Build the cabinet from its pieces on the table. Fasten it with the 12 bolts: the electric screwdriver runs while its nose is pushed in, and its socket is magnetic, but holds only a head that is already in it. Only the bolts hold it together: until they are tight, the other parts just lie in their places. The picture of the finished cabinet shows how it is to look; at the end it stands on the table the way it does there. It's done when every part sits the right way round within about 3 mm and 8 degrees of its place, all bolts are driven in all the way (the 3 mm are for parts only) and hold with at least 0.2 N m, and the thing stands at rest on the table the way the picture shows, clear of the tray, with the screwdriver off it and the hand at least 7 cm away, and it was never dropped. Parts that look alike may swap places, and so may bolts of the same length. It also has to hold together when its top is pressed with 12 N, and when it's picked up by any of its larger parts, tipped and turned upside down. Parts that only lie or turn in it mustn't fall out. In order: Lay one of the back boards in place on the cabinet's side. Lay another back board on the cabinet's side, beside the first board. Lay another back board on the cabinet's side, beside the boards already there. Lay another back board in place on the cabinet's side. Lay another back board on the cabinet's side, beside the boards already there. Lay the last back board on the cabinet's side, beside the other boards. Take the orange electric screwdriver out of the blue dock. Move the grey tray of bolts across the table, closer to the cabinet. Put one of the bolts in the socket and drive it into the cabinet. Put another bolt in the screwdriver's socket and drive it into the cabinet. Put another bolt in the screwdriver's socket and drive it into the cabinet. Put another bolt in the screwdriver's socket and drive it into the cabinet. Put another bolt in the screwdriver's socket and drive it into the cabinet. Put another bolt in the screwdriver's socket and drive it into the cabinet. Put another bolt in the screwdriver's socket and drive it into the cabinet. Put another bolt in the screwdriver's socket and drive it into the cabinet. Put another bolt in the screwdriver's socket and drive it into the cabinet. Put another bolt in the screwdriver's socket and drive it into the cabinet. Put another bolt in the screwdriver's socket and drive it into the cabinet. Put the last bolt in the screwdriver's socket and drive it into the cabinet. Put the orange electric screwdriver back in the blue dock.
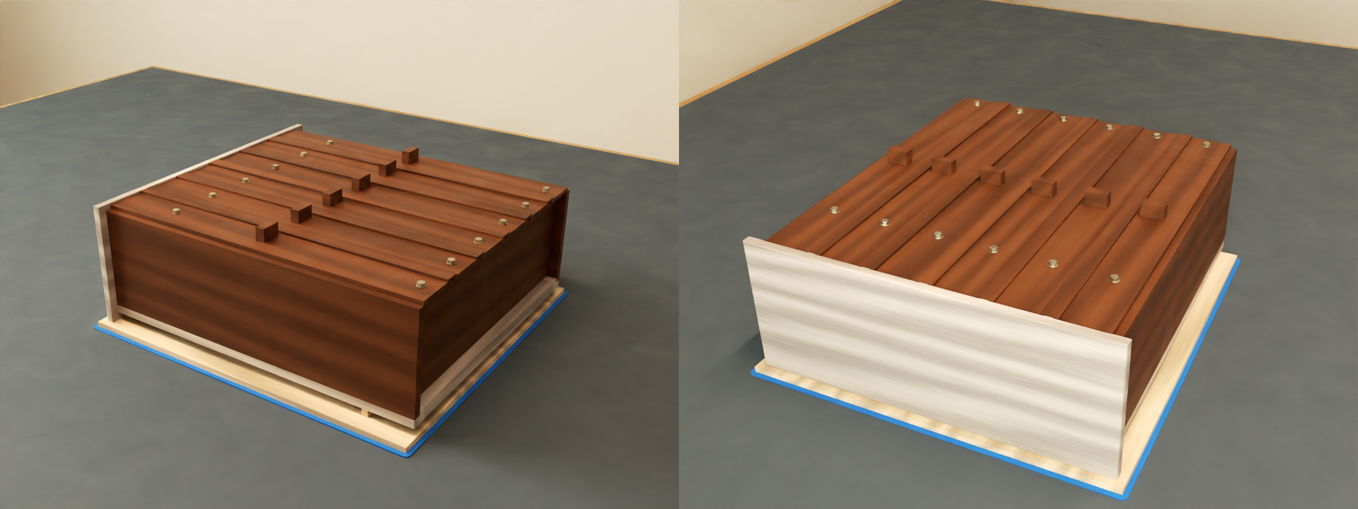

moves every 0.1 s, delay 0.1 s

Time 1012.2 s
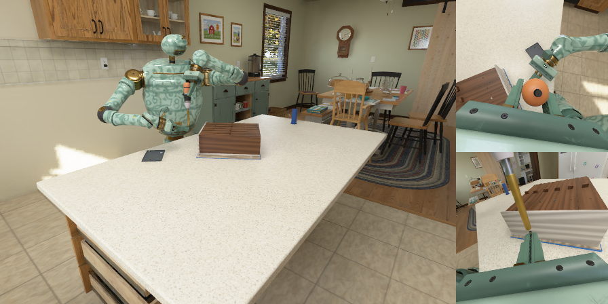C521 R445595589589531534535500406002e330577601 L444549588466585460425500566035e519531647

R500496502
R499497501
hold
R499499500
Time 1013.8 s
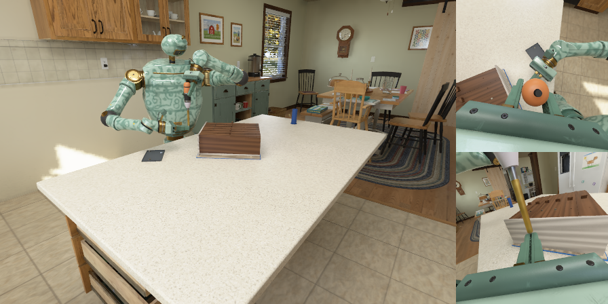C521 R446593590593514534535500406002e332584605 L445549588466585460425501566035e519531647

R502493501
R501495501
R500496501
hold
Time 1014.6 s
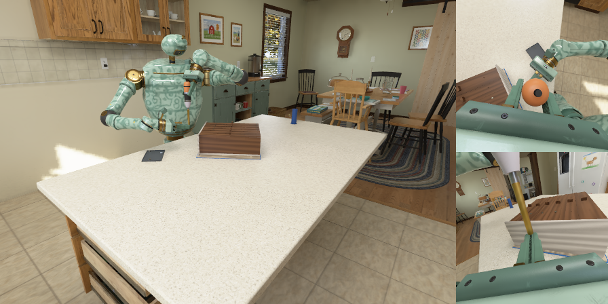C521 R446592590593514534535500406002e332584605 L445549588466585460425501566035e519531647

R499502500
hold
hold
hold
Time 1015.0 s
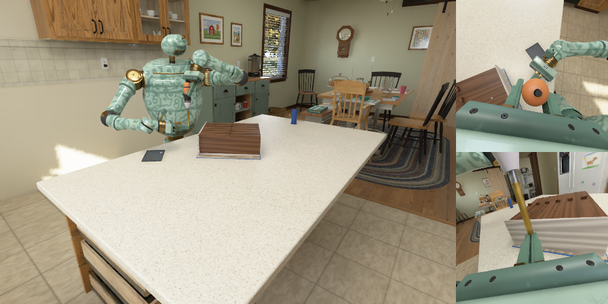C521 R446593590593514534535500406001e332584605 L444549588466585460425501566035e519531647

hold
hold
R500500501
R500501501
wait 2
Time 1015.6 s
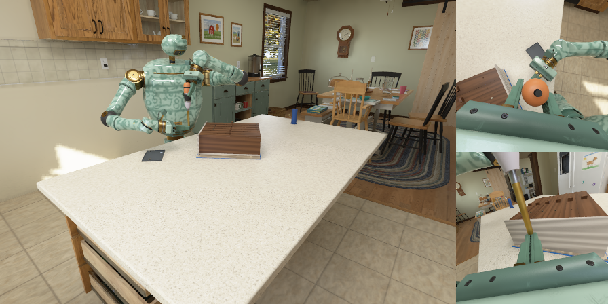C521 R446593590593514534535500406001e332584606 L444550588466585460425501566035e519531647

hold
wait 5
R499501501500500500514
R499501501500500500513
hold
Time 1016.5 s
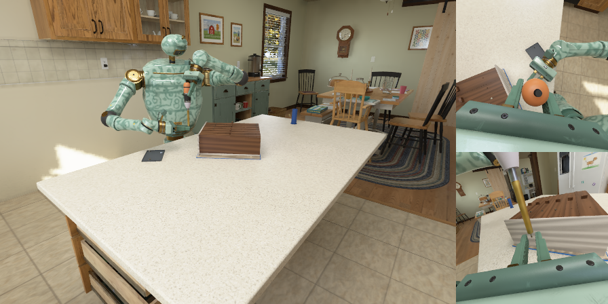C521 R446593590593514535535500406014e332584606 L444549588466585460425500566035e519531647

R498499500 L502496500500497500500
R495501498500500501500 L504491499499493499500
R488503496500501506500 L512487493498486498500
R480506494501502513500 L523484487497478497500
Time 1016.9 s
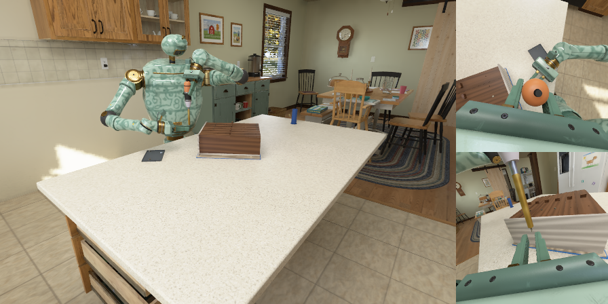C521 R443594589593517534534502406014e330583605 L447547587471585456418502557035e519527648

R471510490502503522500 L534486478497472496500
R464514487503505530503 L541491472497468495500
R458516484503508535500 L543497469498468495500
R454516482502510538496 L540501471498470495500
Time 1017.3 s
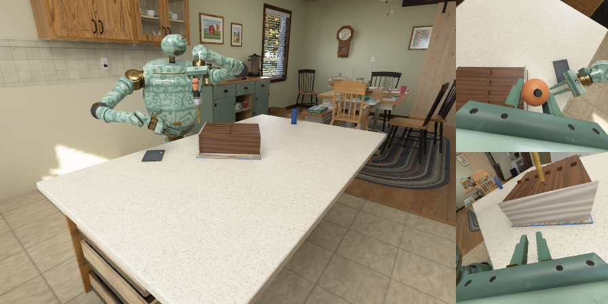C521 R429600584581551529522518404017e320568600 L463543575500584446402509516035e517519648

R452514482501512539500 L531506478498477496500
R451513483499514538500 L520509487499485497500e494504494
R452513484497515538500 L511508494500492498500
R455512484495516537500 L503506498
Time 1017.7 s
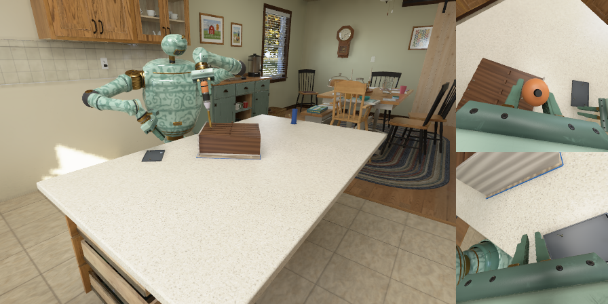C521 R408606576546588515490522403014e316552596 L473547568517583447401514490035e515519646

R461514486494516534500 L500504500
R469516488493515530500
R480515492494512523500
R490511496496508515500 L499498502
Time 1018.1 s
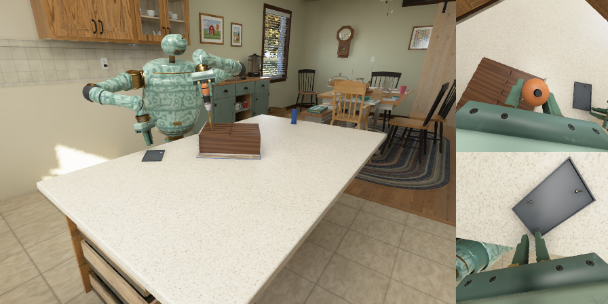C521 R394613571507600502462504407014e322546592 L473548567517583447401514490035e515519646

R497507500497504508500
hold
hold
hold
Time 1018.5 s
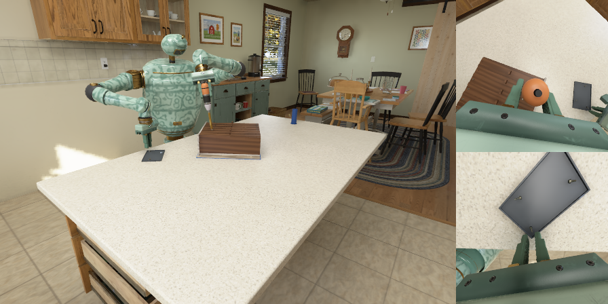C521 R394615571500600499459499409014e325545591 L473548567517583447401514490035e515519646

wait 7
L500498502
L501499503
L501500503
L501502502
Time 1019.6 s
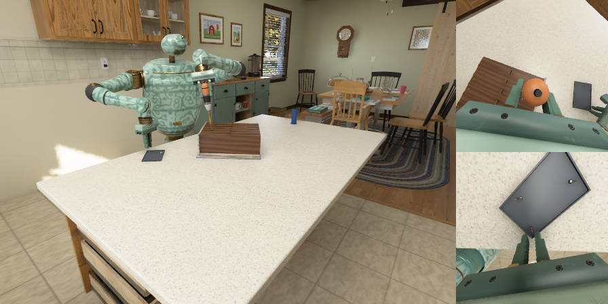C521 R394615571500600499459499409014e325545591 L473548568517583447401514490035e515520646

L500503501
L500503501
L499501501
L498500501
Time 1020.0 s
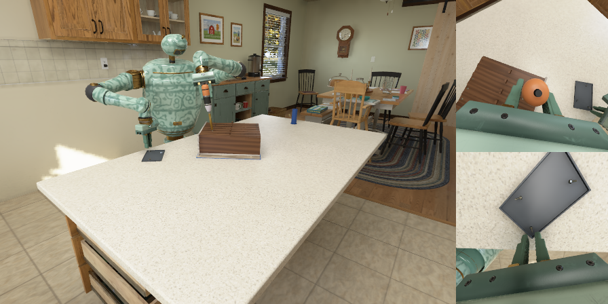C521 R394615571500600499459499409014e325545591 L474550568517583447401514490035e515521646

hold
L498499501
L500499502499500502500
L502500502500500503500
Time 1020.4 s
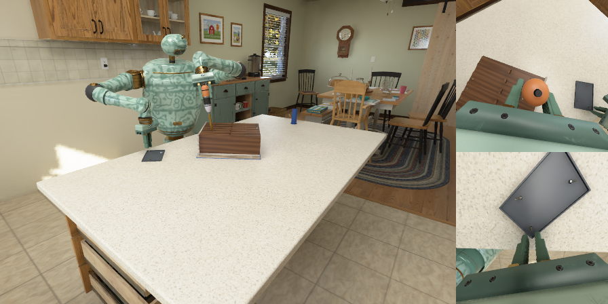C521 R394615571500600499459499409014e325545591 L473551568518583447402515490035e516521646

L505500501500500505500
L507500499500500506500
L508500500500500506500
L508500501500500506500
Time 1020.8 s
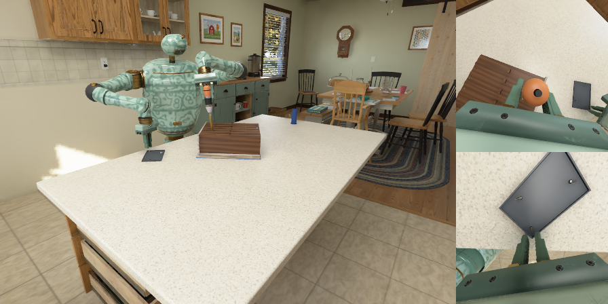C521 R394615571500600499459499409014e325545591 L476551568512584448401508490035e518523648

L507500501500500506500
L506500499500500505500
L504500499
L502500500500500501500
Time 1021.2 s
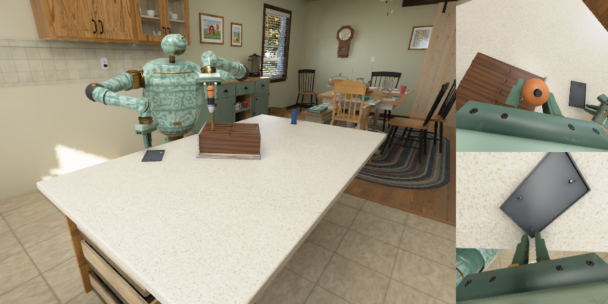C521 R394615571500600499459499409014e325545591 L479551568506585448400501490035e521525650

hold
R500499500
hold
hold
Le501491503
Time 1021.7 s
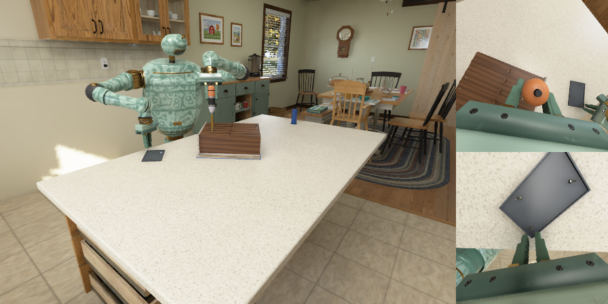C521 R394614571500600499459499409014e325545591 L479551568506585448400501490035e521525650

hold
L499499501
hold
L499499501
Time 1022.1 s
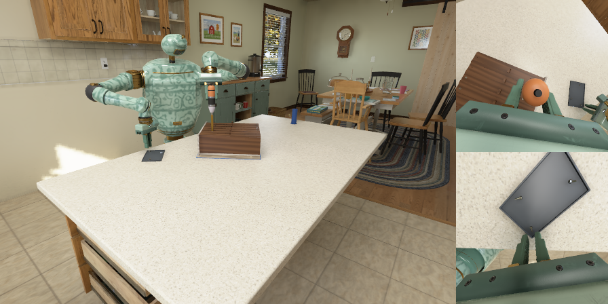C521 R394614571500600499459499409014e325545591 L479551568506585448400501490035e521522651

hold
L499499502
L499499503
hold
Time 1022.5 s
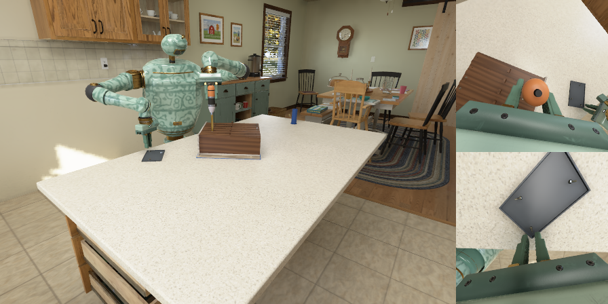C521 R394615571500600499459499409014e325545591 L479551568506585447400501490035e521522651

L500499501
L500500499
L499500499
L499500499
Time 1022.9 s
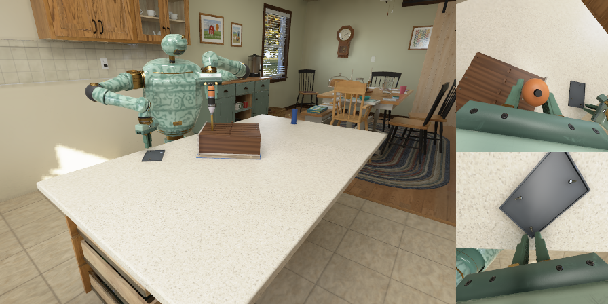C521 R394614571500600499459499409014e325545591 L479551568506585448400501490035e521522651

L499500498
hold
L500499499
L500499500
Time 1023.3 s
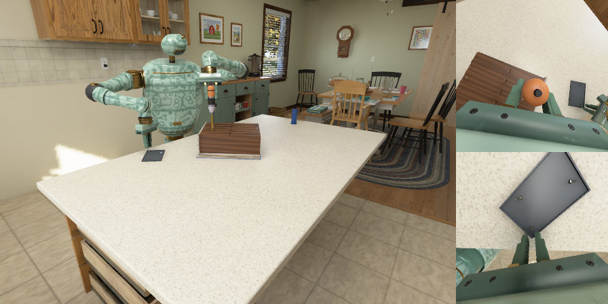C521 R394614571500600499459499409014e325545591 L479551567506586449400501490035e520522650

L501499501
hold
hold
hold
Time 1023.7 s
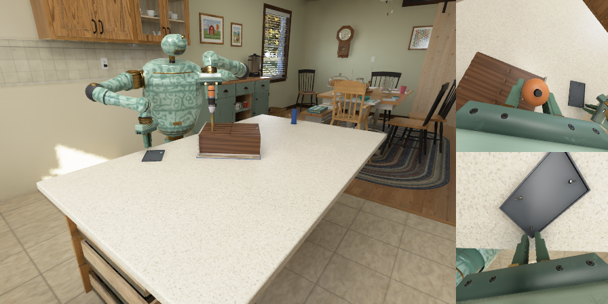C521 R394614571500600499459499409014e325545591 L479551568506585448400501490035e521522651

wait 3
L500501501
L500503501
L500504501
hold
L500504500
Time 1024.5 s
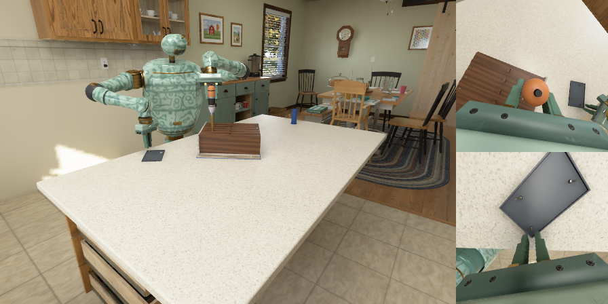C521 R394614571500600499459499409014e325545591 L479551568506585448400501490035e521523651

L500504500
L500504500
L500504500
L500505500
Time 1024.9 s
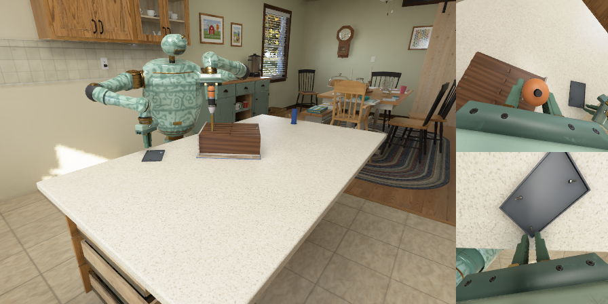C521 R394614571500600499459499409014e325545591 L479552568506585448400501490035e521523651

hold
hold
hold
L500504500
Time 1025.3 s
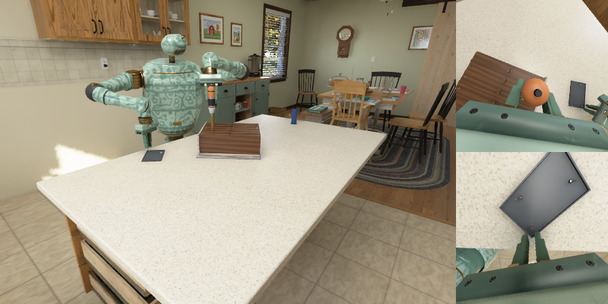C521 R394614571500600499459499409014e325545591 L479552568506585448400501490035e521523651

hold
hold
hold
hold
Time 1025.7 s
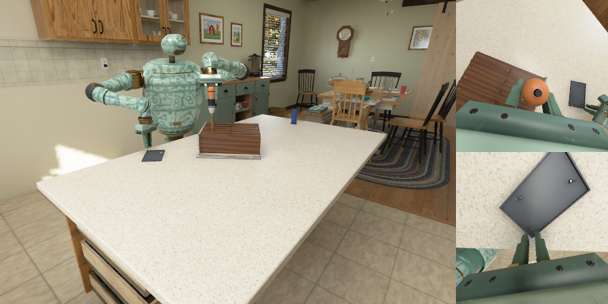C521 R394614571500600499459499409014e325545591 L479552568506585447400501490035e521523651

L500504500
L500505500
hold
hold
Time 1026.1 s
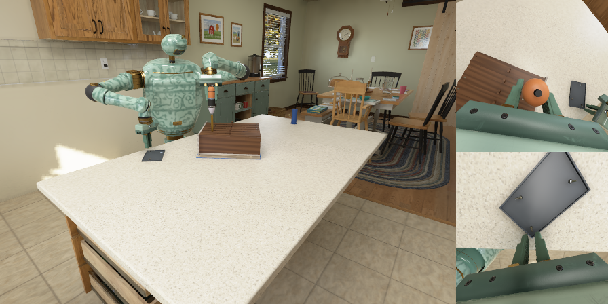C521 R394614571500600499459499409014e325545591 L479553568506585447400501490035e521523651

hold
L500505500
hold
hold
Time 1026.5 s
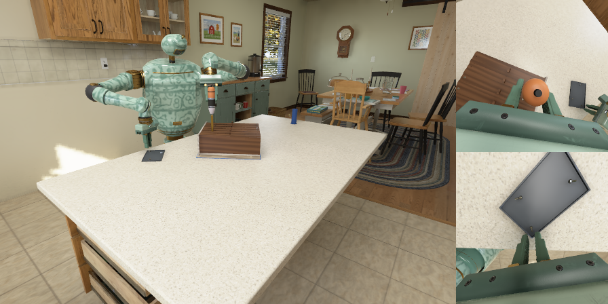C521 R394614571500600499459499409014e325545591 L479553568506585447400501490035e521523651

hold
hold
hold
L500505500
